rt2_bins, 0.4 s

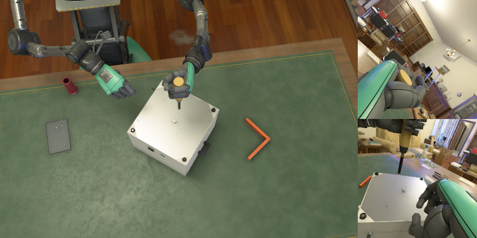R 573 169 286, 5 49 -87, 86 42 29, 3, tips 17 34 107, 18 60 108, 7 44 74, -10 40 66, -21 39 59. L 677 265 462, 25 -96 11, -96 -26 -9, 0, tips 36 -63 103, 20 -36 70, 5 -34 69, -10 -33 63, -22 -32 59. Base. Camera 1095 265 1296, -36 5 -93, 14 99 0

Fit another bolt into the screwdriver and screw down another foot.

0 128 128 128 128 128 128 249 128 128 128 128 128 128 128 128 128 128 128 128 128 128 128 128 128 128 128 128 128 255 128 128 128 128 128 128 128 128 128 128 128 128 128 128 128 128 198 128
